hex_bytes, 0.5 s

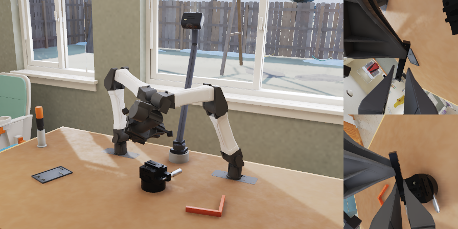R -117 532 1434, -8 65 -75, -55 60 58, 10. L -136 515 1410, -65 54 54, -9 65 -76, 24. Camera 728, 1 28 96, 100 -2 0

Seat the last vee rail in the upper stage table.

800800800800800800FFD8057F680780F80A7F9FFA
